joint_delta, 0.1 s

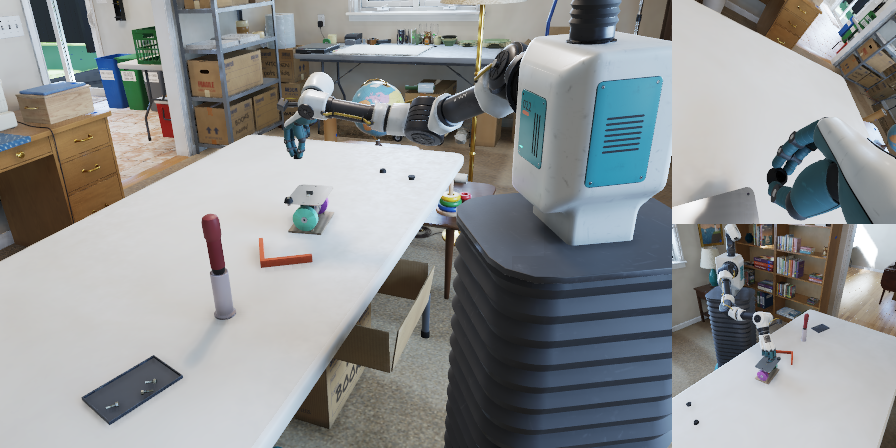R joints 27 58 64 28 -70 40, 431 -736 194, 0 0 -100, 50 -87 0, 14, tips 16 34 124, 23 62 125, 6 63 125, -10 43 56, -22 42 51. Torso joints 357. Base. Camera 459 792 682, -8 -90 -43, -99 10 -4

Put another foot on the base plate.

R467476480484551516486t500507498i500497499m500496499r500500500l501499500
